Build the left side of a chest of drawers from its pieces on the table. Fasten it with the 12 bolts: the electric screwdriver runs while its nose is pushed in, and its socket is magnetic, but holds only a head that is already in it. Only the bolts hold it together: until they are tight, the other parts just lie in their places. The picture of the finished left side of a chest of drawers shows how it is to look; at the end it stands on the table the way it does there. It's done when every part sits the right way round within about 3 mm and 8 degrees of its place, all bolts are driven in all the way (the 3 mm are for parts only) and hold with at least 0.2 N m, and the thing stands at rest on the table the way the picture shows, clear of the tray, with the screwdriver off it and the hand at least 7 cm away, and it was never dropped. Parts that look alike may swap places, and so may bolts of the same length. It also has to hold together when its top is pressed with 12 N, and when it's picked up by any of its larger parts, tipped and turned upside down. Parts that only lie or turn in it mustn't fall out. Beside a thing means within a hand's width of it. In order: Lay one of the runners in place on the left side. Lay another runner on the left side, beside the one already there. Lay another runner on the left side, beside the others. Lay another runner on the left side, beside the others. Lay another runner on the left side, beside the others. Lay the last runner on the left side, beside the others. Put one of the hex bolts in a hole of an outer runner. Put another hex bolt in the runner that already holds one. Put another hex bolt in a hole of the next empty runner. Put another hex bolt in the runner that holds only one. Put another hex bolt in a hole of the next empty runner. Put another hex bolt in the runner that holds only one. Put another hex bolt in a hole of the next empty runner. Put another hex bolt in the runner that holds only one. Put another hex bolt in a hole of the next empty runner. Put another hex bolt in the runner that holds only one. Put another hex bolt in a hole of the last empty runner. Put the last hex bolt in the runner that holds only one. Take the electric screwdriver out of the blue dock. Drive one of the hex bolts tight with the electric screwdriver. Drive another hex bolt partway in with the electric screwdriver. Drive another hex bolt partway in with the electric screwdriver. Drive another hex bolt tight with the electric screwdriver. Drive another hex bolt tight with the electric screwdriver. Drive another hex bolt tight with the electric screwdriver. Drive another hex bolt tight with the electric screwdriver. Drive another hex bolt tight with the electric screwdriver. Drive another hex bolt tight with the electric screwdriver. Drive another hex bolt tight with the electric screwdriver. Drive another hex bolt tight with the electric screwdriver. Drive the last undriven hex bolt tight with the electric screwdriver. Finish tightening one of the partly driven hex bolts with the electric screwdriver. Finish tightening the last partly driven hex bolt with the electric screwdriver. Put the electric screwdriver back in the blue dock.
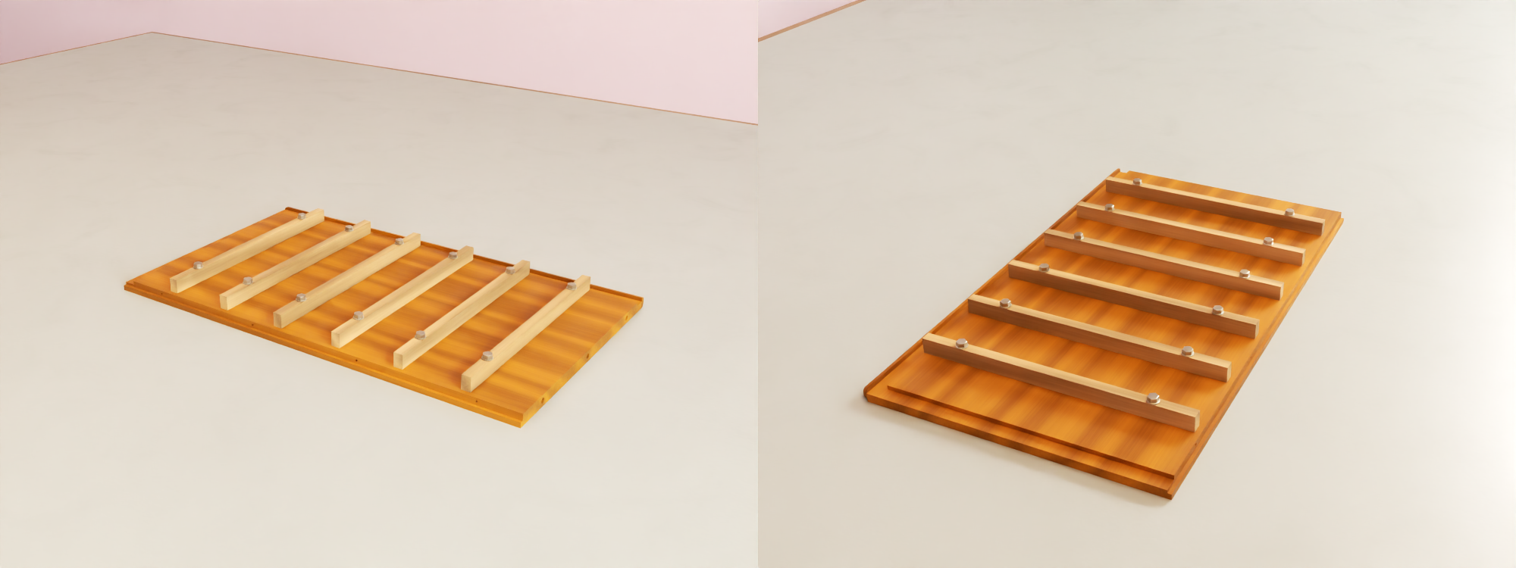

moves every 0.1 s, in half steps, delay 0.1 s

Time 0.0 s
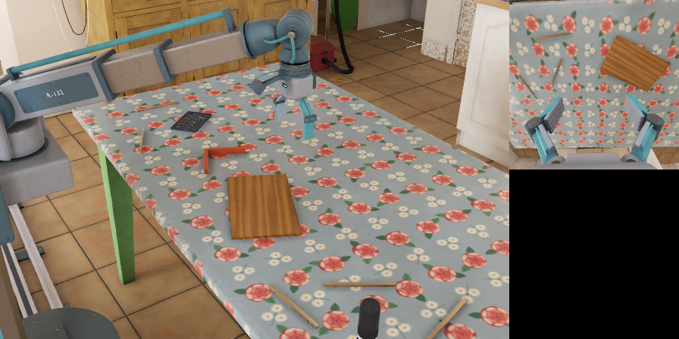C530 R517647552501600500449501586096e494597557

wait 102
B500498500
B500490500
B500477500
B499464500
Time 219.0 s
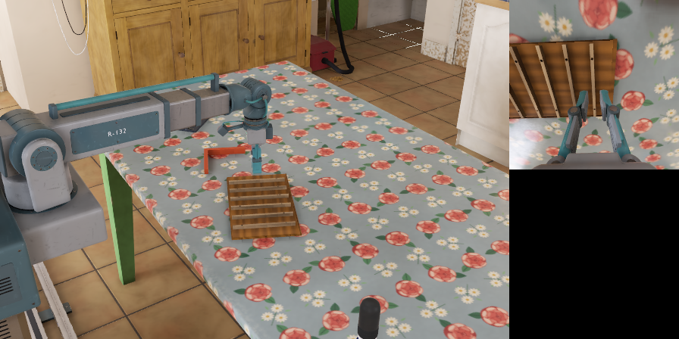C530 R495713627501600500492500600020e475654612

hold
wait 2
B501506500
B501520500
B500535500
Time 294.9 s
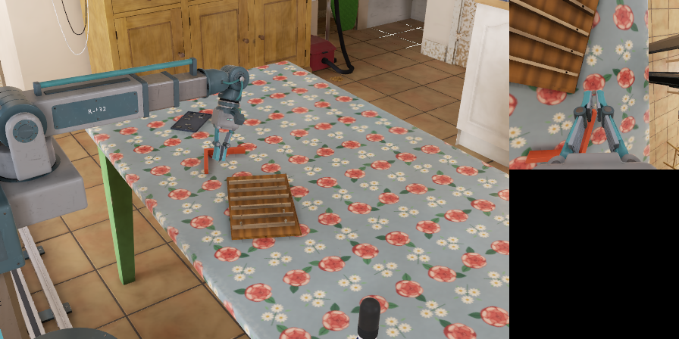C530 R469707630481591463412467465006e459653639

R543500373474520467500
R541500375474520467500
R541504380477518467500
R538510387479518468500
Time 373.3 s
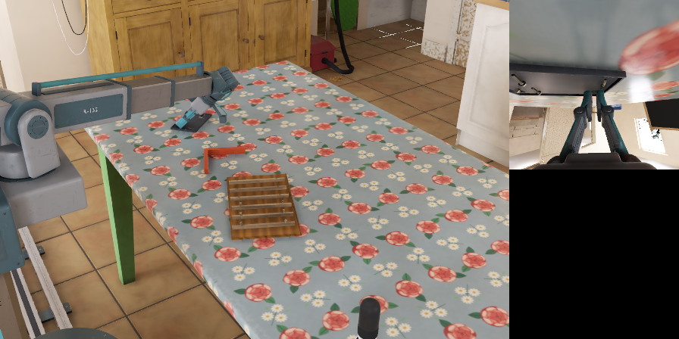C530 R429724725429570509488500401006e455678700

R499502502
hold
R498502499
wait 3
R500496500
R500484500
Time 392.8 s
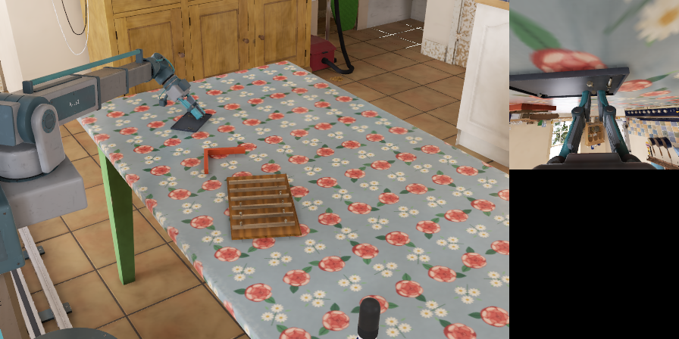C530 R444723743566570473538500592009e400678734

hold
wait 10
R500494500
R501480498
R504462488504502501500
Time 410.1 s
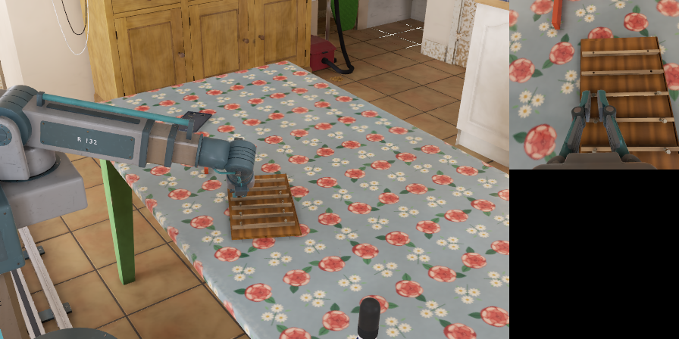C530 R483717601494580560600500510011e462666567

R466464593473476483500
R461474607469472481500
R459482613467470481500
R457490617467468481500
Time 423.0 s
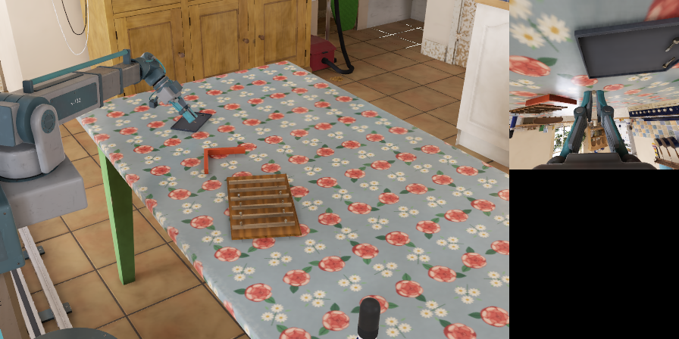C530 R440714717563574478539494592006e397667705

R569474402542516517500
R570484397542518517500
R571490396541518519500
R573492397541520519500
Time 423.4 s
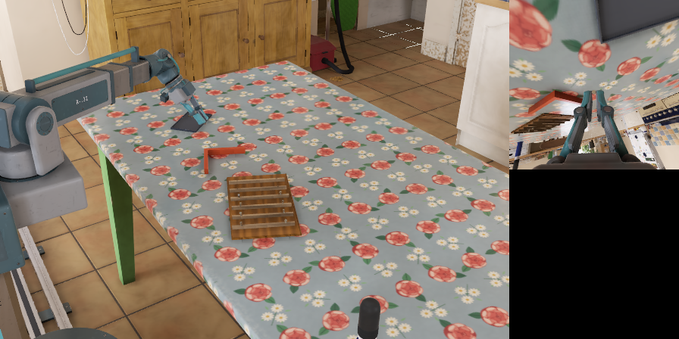C530 R452710701554583490548478585006e410659683

R571494399539520520500
R571496399538520522500
R571496396537520524500
R570496393537522524500
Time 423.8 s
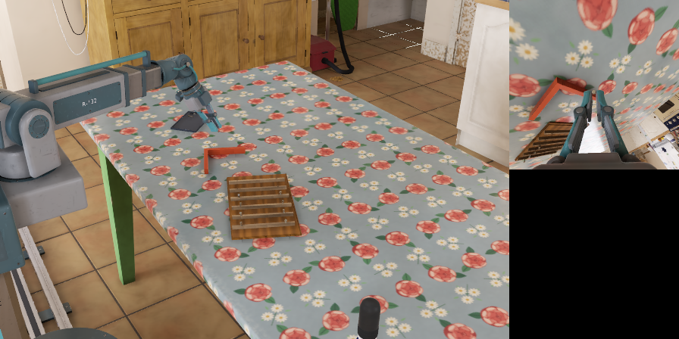C530 R463709684544590505561467572006e424655660

R570494393536522525500
R569494392536522525500
R569494395535522527500
R569496395534522529500
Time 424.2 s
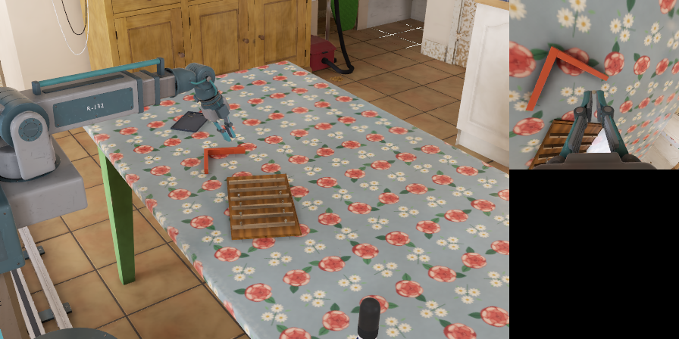C530 R475708666531593520574463556006e438653637

R569498395531520529500
R571500396531520529500
R571502396530520531500
R573502397529520532500
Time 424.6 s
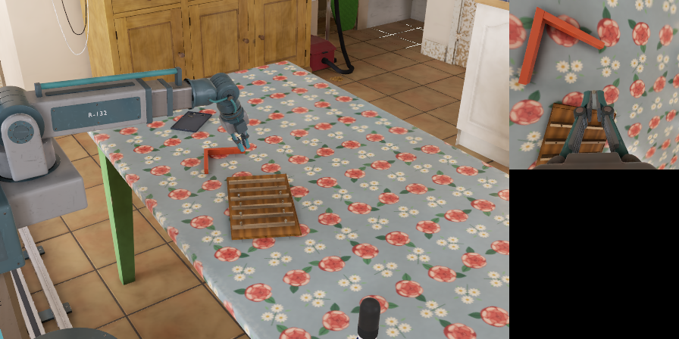C530 R487708648519592534586467540006e454653617

R573504400529520532500
R570508405527520531500
R563510410524518532500
R559512417521516529500
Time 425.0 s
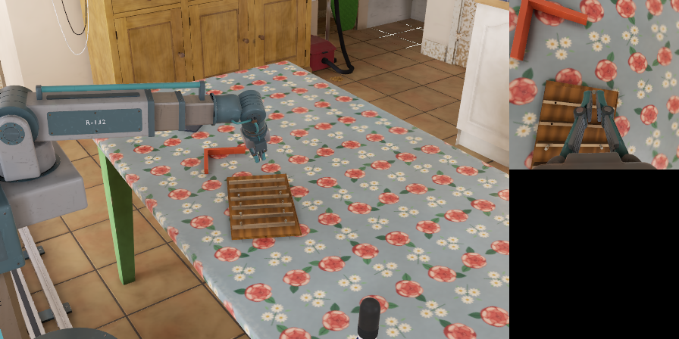C530 R499708631507587548595479525006e470656597

R553516425518514527500
R546522435516510523500
R535530447512508518500
R524538466508506513500
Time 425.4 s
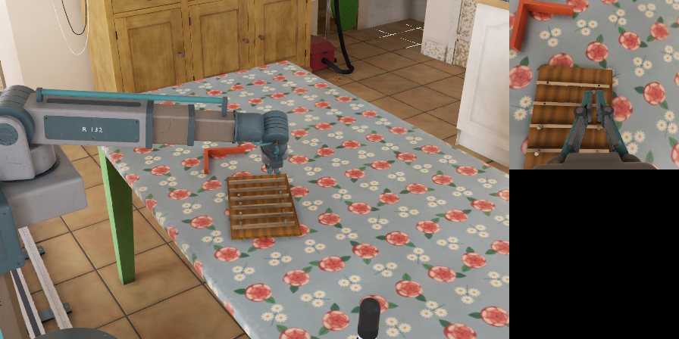C530 R508711618498582558599492515006e484661582

R513540482
R505536493
R502528497
R501516498
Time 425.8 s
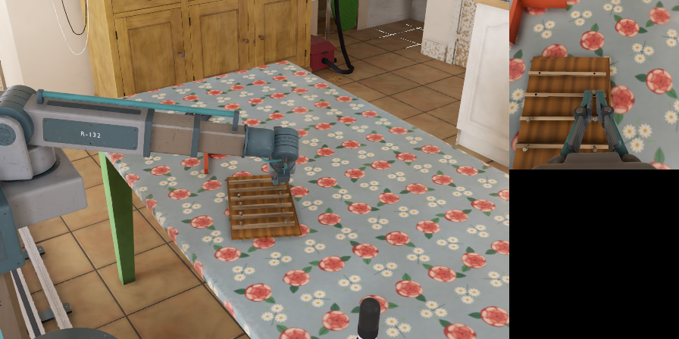C530 R511717614495579561599497512006e489668577

hold
hold
hold
hold
hold
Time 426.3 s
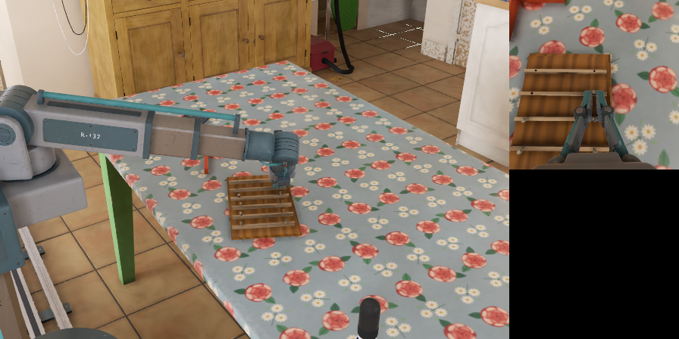C530 R511719614495579561599497512006e489669577

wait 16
R501502498
hold
hold
hold
hold
hold
hold
hold
R500502500
R500506500
R500508500
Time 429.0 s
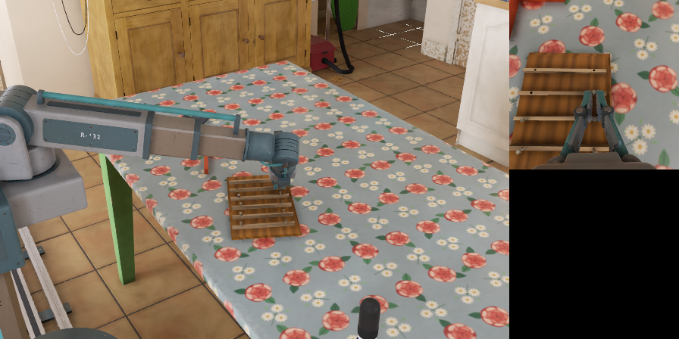C530 R511720613495579561599497512006e489669576

hold
hold
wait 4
R499502502502500501500
R497506500
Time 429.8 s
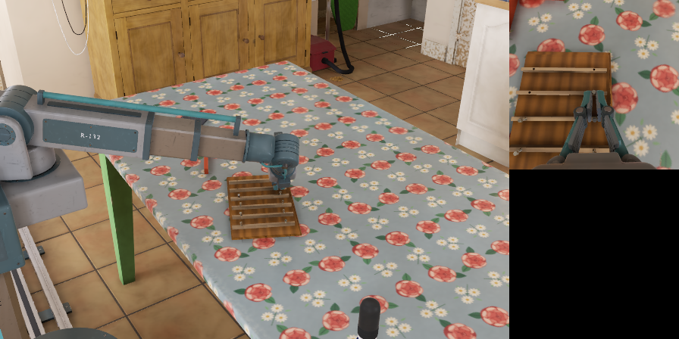C530 R511720613495579561599497512006e489670577

R497508500
R497508500
R498506499
hold
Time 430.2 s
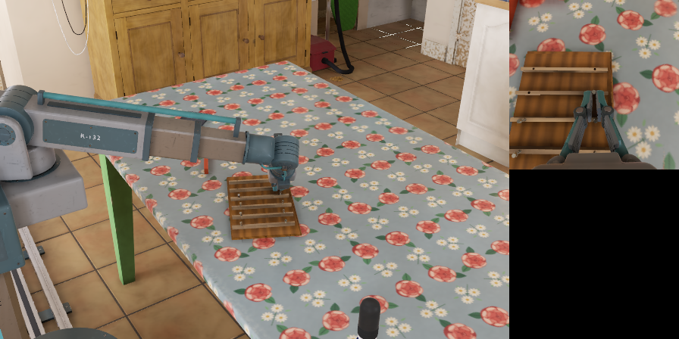C530 R510722613495579561599498512006e489671576

hold
hold
hold
hold
R500500500500500500505
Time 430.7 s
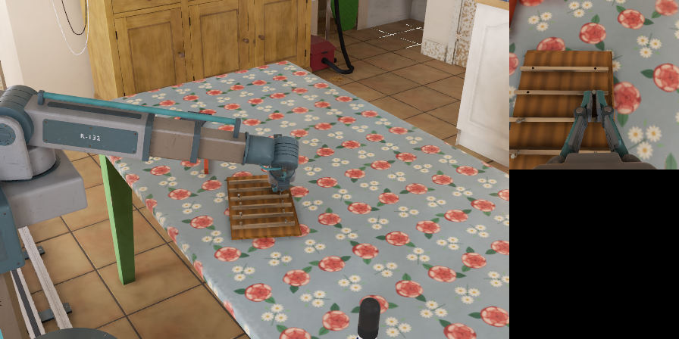C530 R510722613495579561599498512006e489672576

hold
hold
hold
hold
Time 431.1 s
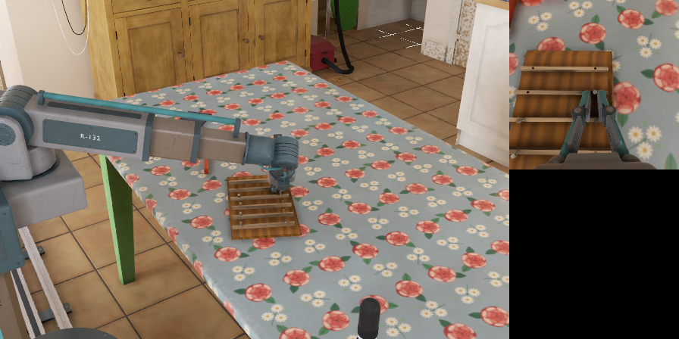C530 R510722613495579561599498512011e489672576

hold
hold
hold
hold
hold
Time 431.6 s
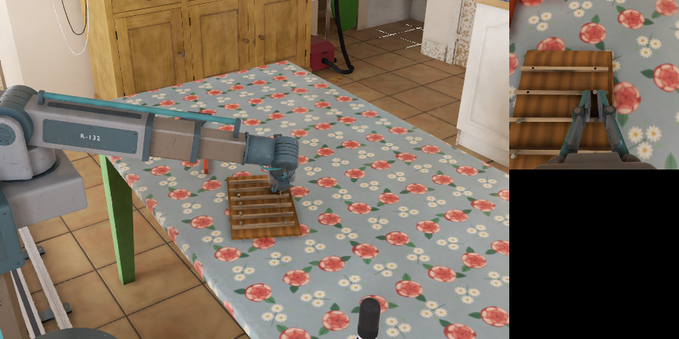C530 R510722613495579561599498512011e489672576

hold
hold
hold
hold
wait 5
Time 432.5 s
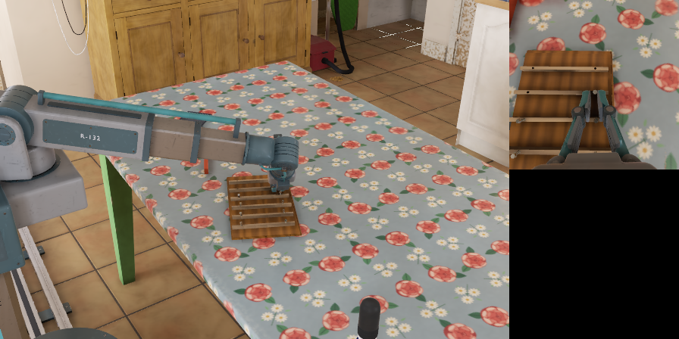C530 R510722613495579561599498512011e489672576

hold
hold
hold
hold
hold
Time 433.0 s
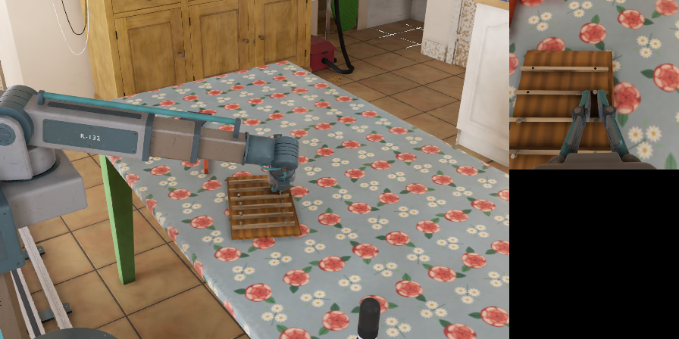C530 R510722613495579561599498512011e489672576

hold
hold
hold
hold
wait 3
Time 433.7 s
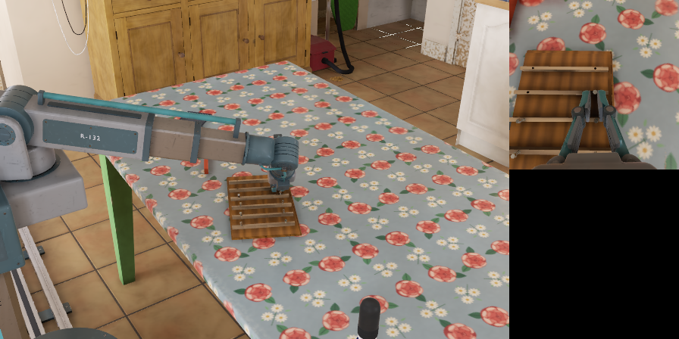C530 R510722613495579561599498512011e489672576

hold
hold
hold
hold
hold
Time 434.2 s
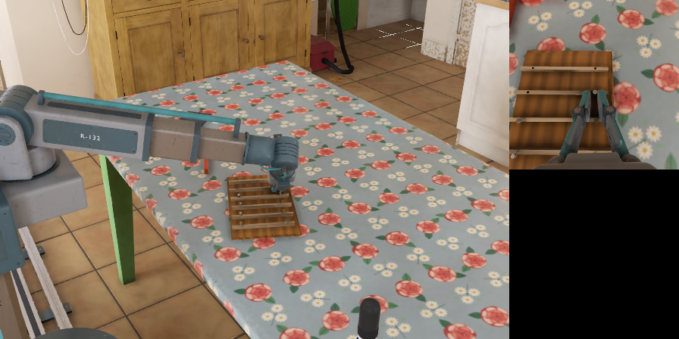C530 R510722613495579561599498512011e489672576

hold
hold
hold
hold
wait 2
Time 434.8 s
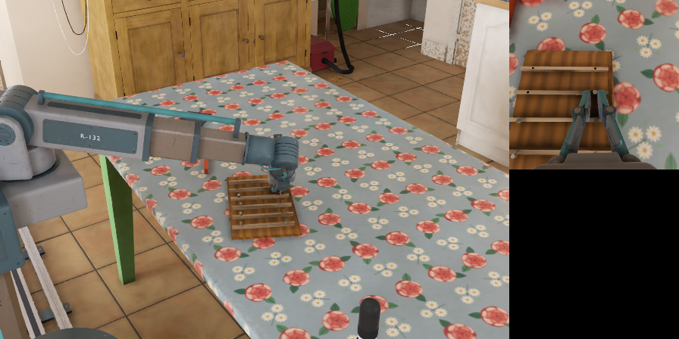C530 R510722613495579561599498512011e489672576

hold
hold
hold
hold
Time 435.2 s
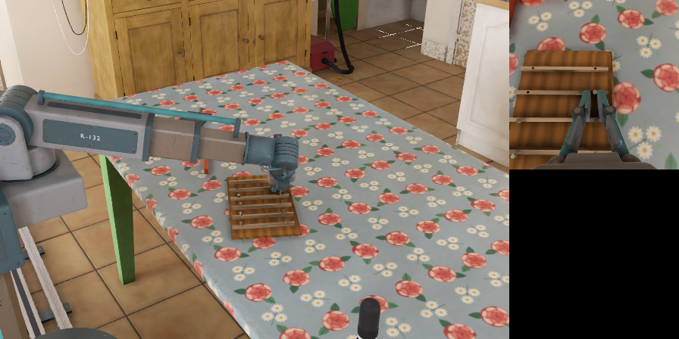C530 R510722613495579561599498512011e489672576

hold
hold
R500498500
R500484500
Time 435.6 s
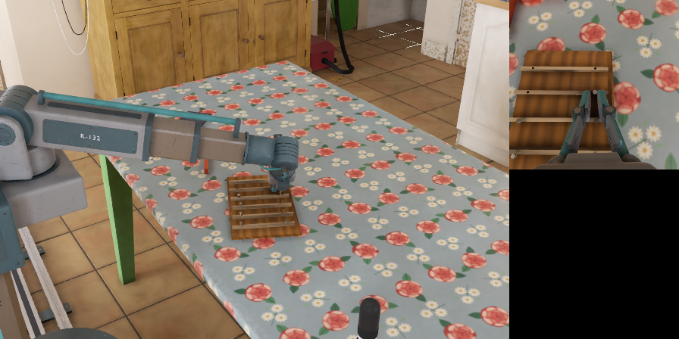C530 R510722613495579561599498512011e489672576

R498470503
R490454515498498496500
R480450532494494488500
R466454559489490480500
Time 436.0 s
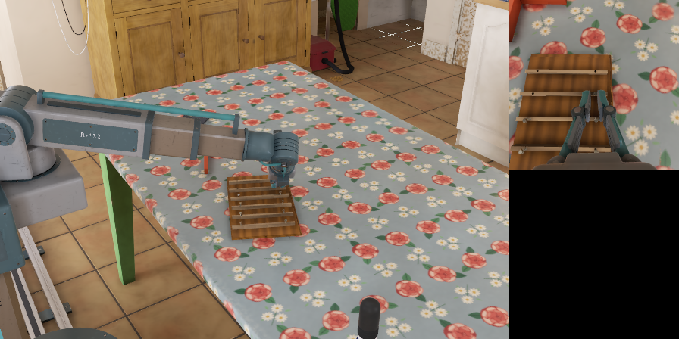C530 R510718614495579561599497512011e488668577

R453464584485486472500
R443476599481482467500
R434484608479480463500
R429492614479480463500
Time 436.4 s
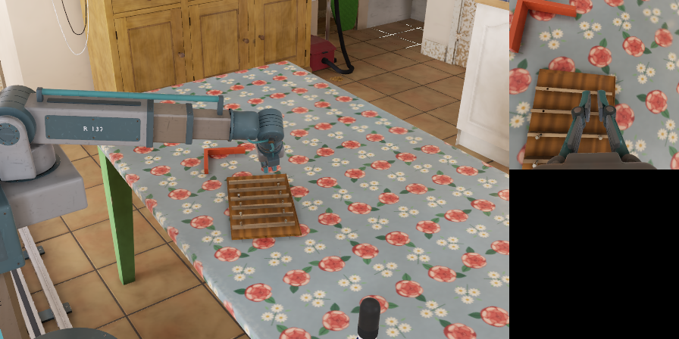C530 R503711626502584554597485520011e478660590

R429494619477478464500
R432496618475478466500
R434496618475478466500
R434496618474478467500
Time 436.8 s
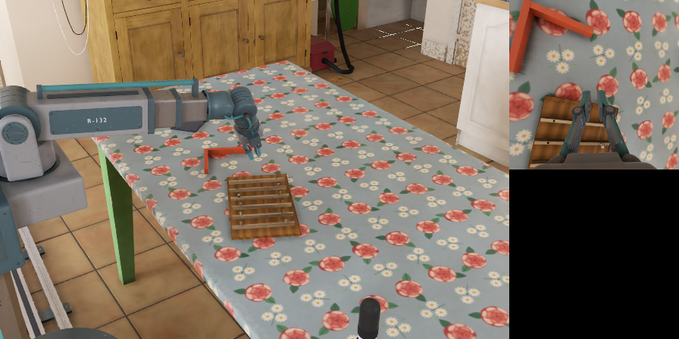C530 R492710645514589543589470535011e461656610

R432496618474478467500
R432496618473478469500
R433498616472478470500
R433498616472478470500
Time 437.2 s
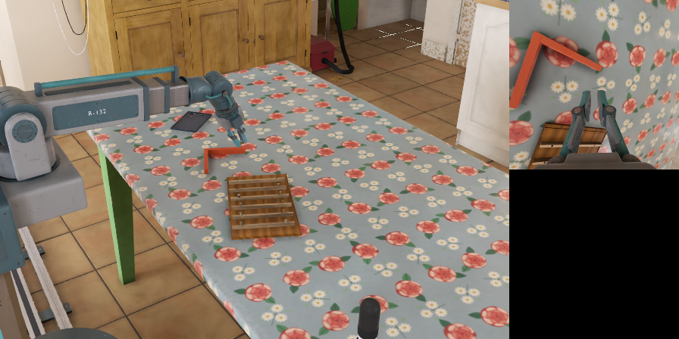C530 R481710665526591532577461551011e446655632

R434500615471478472500
R432500614471478472500
R432500614470478474500
R432500614468478475500
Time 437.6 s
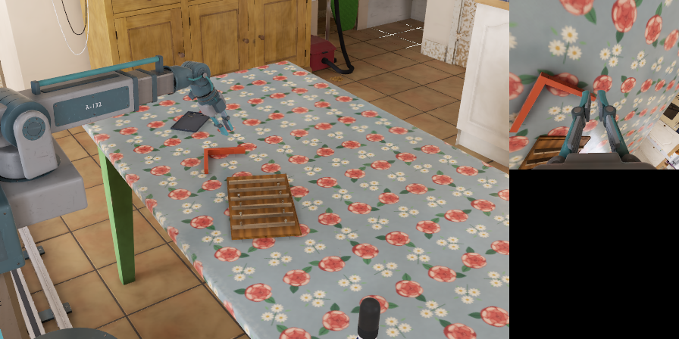C530 R470709684538590520562459567011e432655653

R434500615467478477500
R434500615467478477500
R434500618466480479500
R433502616466480479500
